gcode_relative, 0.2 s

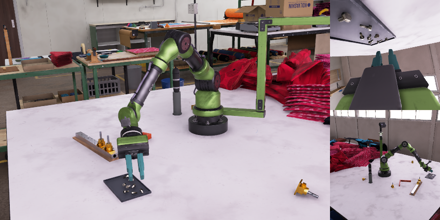R 586 -58 56, 70 41 -59, -50 87 2, 22. Camera 1450 399 540, -89 -36 -29, -37 93 -4

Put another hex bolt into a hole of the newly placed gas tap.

G91 G1 X2.7 Y7.4 Z-12.2 A0.3 B-2.2 C0.8 S22.0
